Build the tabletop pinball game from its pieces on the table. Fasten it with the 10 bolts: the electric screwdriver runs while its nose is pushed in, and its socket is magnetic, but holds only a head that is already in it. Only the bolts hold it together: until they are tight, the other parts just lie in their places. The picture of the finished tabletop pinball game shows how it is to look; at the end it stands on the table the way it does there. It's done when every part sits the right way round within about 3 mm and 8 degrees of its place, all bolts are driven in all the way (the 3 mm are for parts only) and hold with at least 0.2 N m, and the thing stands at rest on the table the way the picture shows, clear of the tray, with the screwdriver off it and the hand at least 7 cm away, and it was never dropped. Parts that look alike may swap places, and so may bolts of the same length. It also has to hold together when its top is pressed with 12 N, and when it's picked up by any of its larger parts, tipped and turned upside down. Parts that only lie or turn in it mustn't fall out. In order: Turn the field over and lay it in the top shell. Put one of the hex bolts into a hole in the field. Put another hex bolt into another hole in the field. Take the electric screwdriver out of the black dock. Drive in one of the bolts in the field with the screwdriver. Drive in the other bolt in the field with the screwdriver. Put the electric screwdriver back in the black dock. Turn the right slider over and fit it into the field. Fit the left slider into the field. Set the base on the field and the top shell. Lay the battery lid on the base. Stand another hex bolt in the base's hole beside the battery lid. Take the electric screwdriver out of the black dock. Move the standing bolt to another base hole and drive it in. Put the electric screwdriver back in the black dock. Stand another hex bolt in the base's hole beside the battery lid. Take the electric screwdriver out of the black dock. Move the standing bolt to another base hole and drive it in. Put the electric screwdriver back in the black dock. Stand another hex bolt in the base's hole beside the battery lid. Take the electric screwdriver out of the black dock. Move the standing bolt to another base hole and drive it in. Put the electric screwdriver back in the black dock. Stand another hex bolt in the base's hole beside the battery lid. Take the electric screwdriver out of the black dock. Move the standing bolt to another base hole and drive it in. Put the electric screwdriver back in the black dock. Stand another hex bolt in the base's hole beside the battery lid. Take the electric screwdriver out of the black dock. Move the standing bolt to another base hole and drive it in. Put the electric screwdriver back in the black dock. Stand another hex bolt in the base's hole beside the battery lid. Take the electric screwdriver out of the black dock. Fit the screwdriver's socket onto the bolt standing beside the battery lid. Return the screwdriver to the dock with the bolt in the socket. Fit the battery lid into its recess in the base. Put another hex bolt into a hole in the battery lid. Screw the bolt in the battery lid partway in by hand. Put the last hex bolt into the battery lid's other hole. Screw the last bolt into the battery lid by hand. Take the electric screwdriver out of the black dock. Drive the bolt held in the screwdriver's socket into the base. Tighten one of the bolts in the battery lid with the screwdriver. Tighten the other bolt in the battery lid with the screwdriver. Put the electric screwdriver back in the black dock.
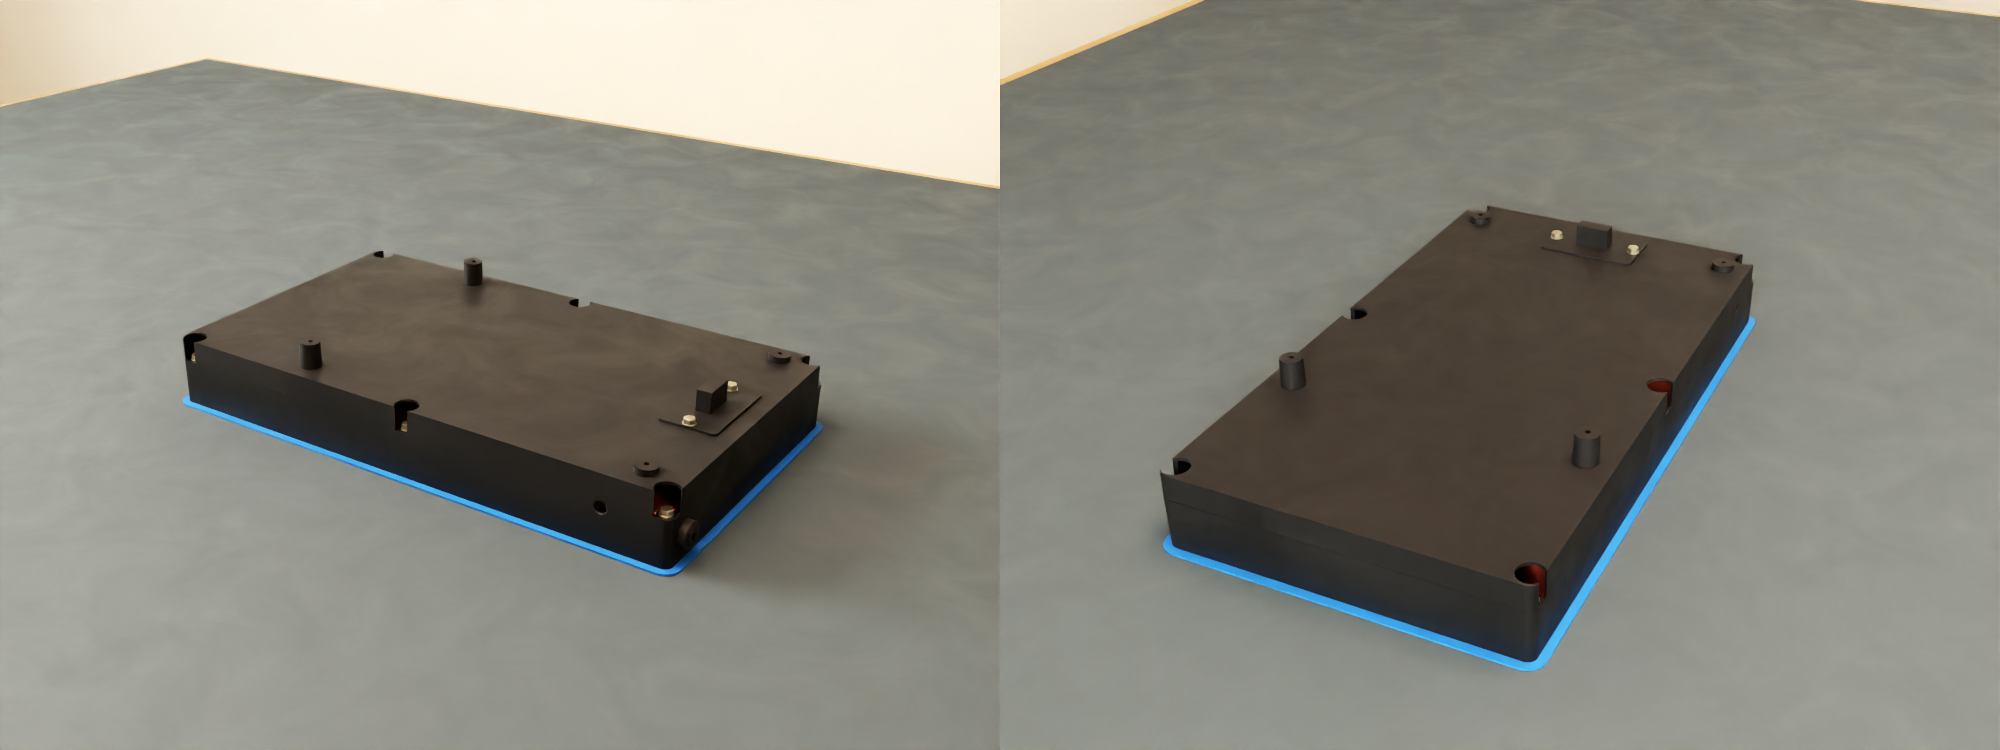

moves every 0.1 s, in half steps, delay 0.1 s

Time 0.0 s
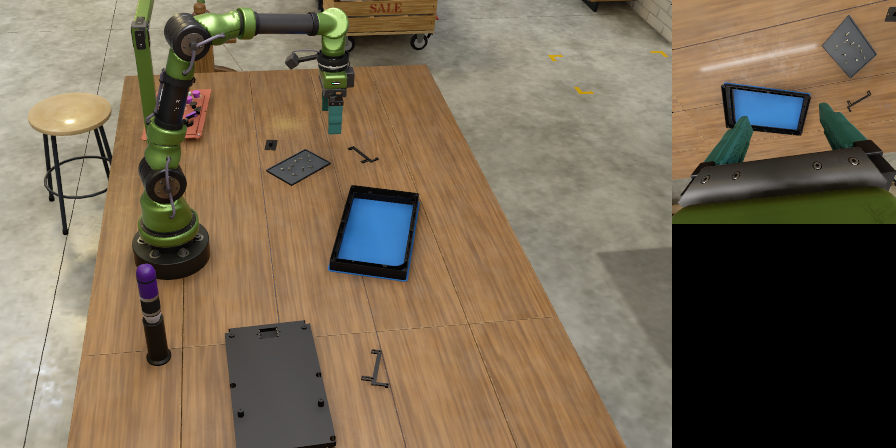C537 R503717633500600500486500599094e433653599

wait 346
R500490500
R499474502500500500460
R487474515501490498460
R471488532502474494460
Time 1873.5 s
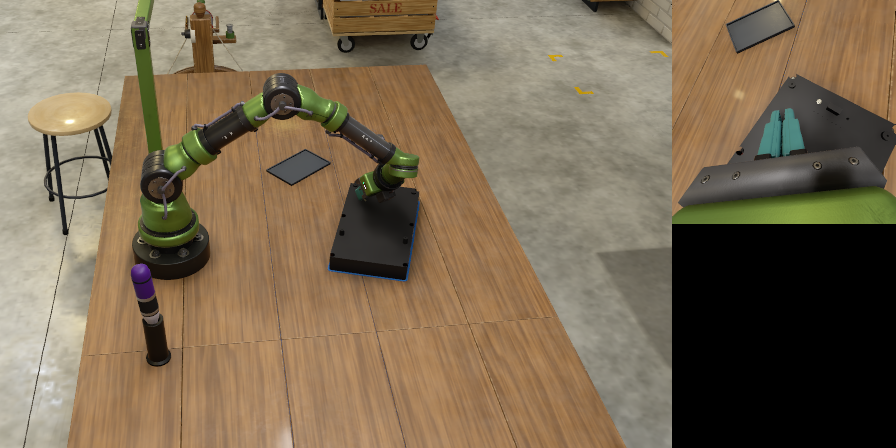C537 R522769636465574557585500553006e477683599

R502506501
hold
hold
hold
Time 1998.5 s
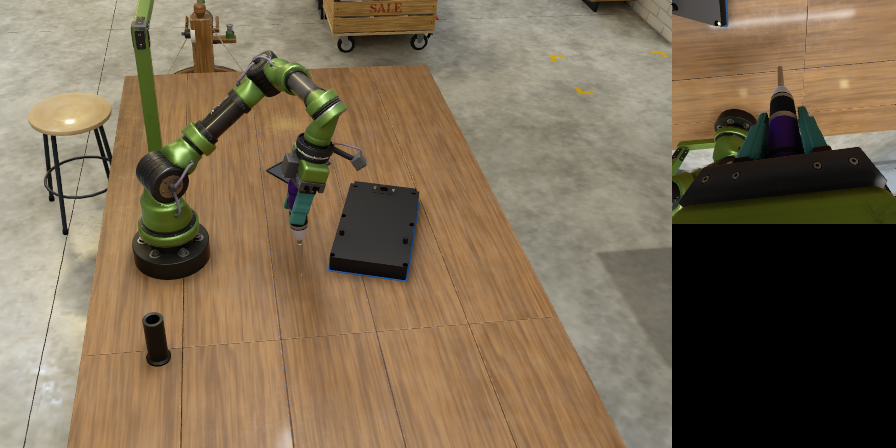C537 R486720551475596493523499403039e470682622

R537504600502516501500e481520551
R537504600501518503500
R534506602501518503500
R527508604502516501500e462496538
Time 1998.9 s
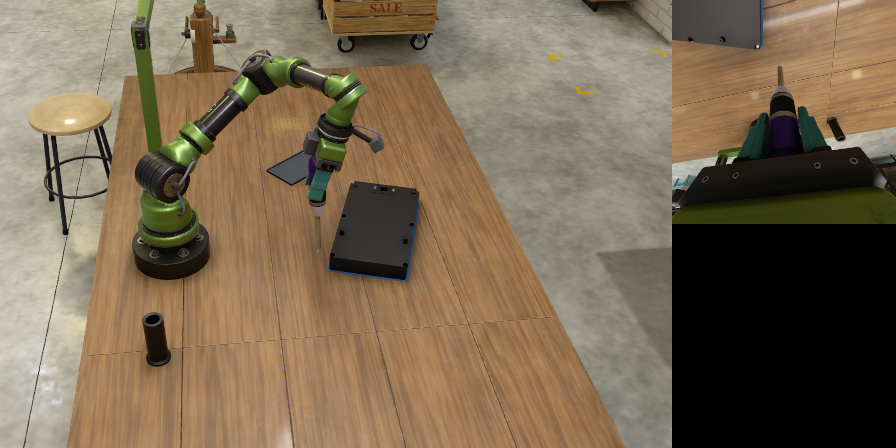C537 R495721573473596496511499401039e466687633

R523508604502516501500e452482533
R522510606501516503500e450476526
R525514603501514503500e458480518
R529516598502512501500e470488514
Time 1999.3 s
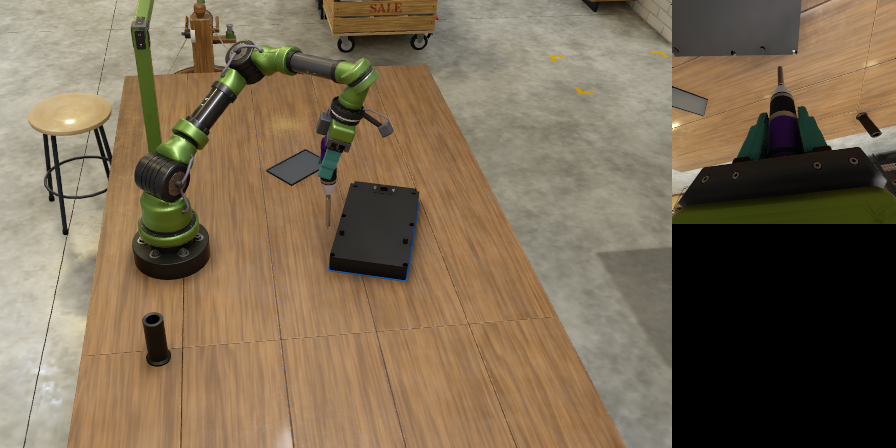C537 R500724597471596500499500400039e456685641

R532518588502512501500e486500510
R532518578500510500500e496504505
R528516562500508500500e501502503
R523516545502506501500e504504501
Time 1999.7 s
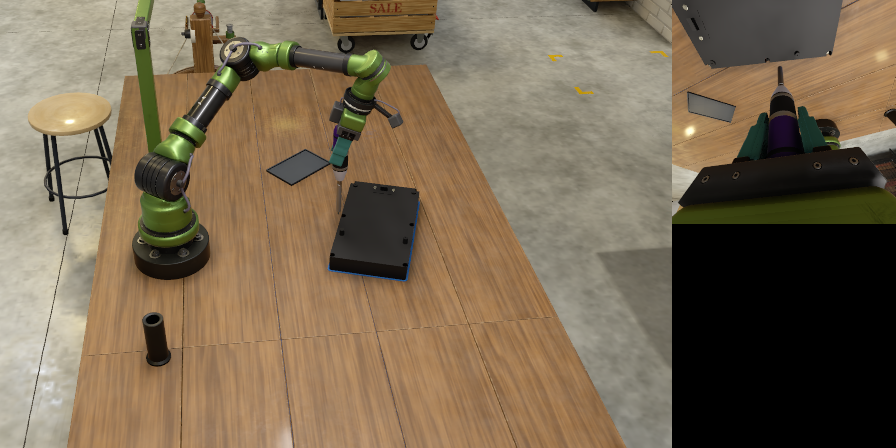C537 R506728615471596502491500400039e453685644

R515518524
R508518509501502498500
hold
R501502498
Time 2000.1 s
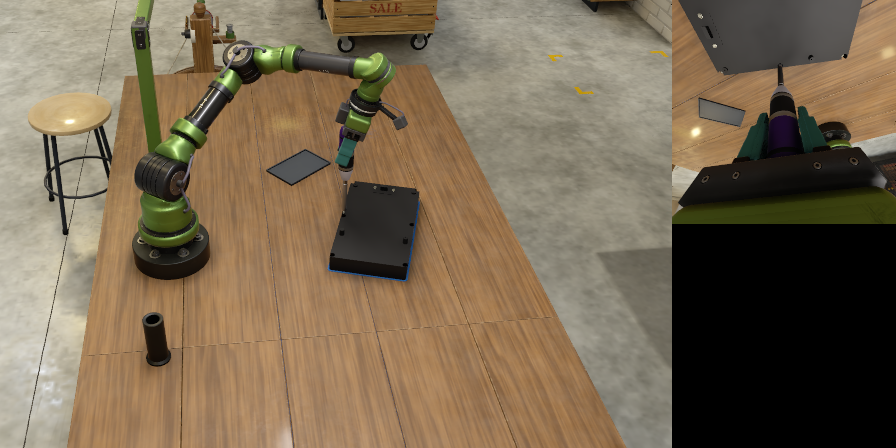C537 R509732620471596504488500401039e454687645

hold
hold
hold
hold
hold
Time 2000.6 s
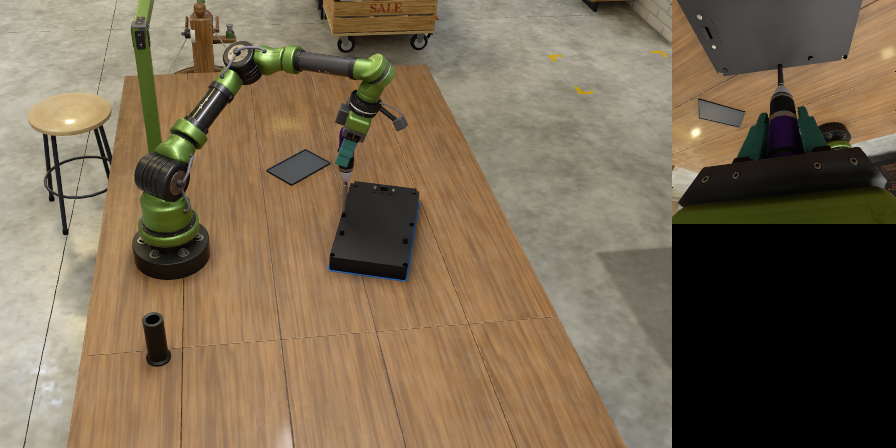C537 R509733620471596504488500401039e454688645

hold
hold
hold
hold
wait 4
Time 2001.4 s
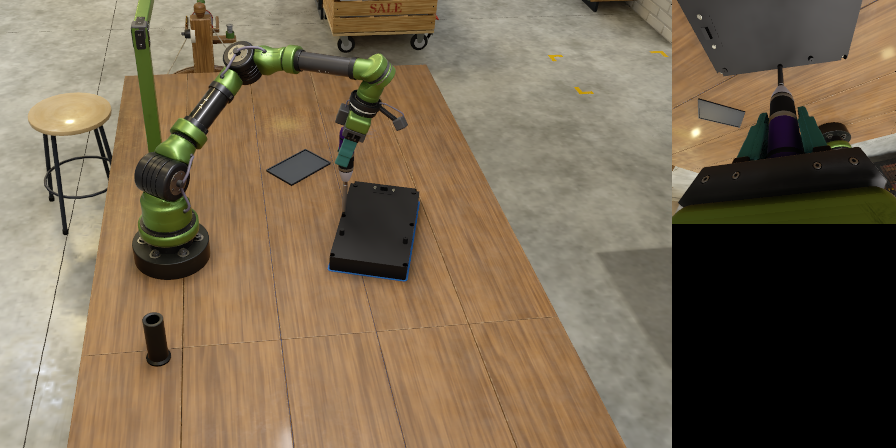C537 R509733620471596504488500401039e454688645

hold
hold
hold
hold
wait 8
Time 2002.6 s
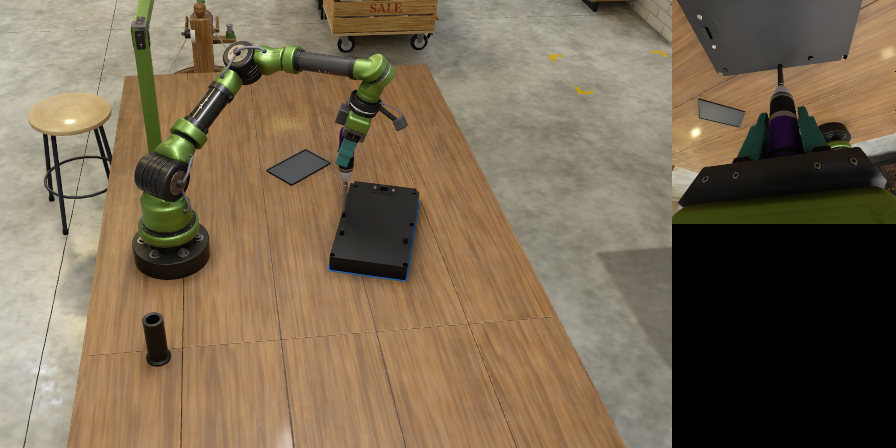C537 R509733620471596504488500401039e454688645

hold
hold
hold
hold
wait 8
